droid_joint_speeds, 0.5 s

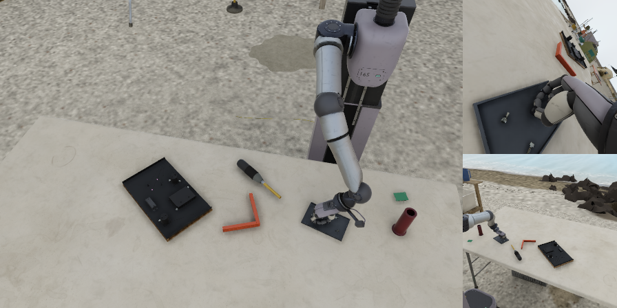R joints 80 0 40 53 85 72 -36, 536 -94 0, 0 0 -100, 17 -99 0, 0, tips 15 34 90, 16 45 91, 5 38 53, -9 36 47. Torso joints 832. Base. Camera 1230 -253 1125, -64 -15 -76, -21 98 -1

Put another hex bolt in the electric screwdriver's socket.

[0.17, 0.08, 0.02, 0.24, 0.01, 0.05, 0.06, 1.00, 0.000, -0.002, -0.001, 0.000, 0.000, 0.000, 0.000, -0.002, 0.007, 0.000, -0.002, 0.002, 0.000, 0.000, 0.000, 0.000]
